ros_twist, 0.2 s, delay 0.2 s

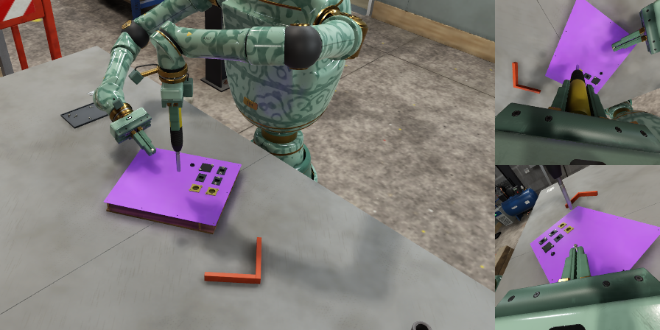R 490 -62 90, -1 91 -42, 99 -5 -14, 2. L 500 75 261, 0 1 -100, -68 -73 -1, 30. Base. Camera 1139 922 972, -57 -53 -63, -71 71 4

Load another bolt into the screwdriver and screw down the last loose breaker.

right_twist: {linear: {x: 0.002, y: 0.167, z: -0.004}, angular: {x: 0.33, y: -0.21, z: 0.07}}
right_gripper: {position: 0.000}
left_twist: {linear: {x: 0.000, y: 0.000, z: 0.000}, angular: {x: 0.00, y: 0.00, z: 0.00}}
left_gripper: {position: 0.020}
cmd_vel: {linear: {x: 0.000, y: 0.000}, angular: {z: 0.00}}
